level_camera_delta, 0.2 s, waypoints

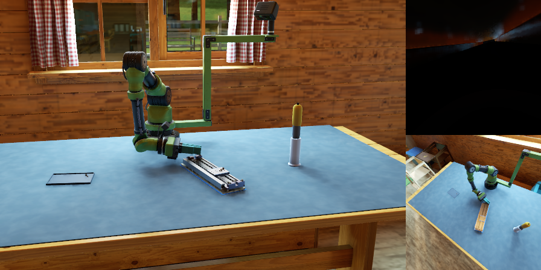R -19 518 1597, 99 12 -3, 3 -2 100, 6. Camera 570, 0 28 96, 100 0 0

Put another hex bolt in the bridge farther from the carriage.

R500503500500500500494
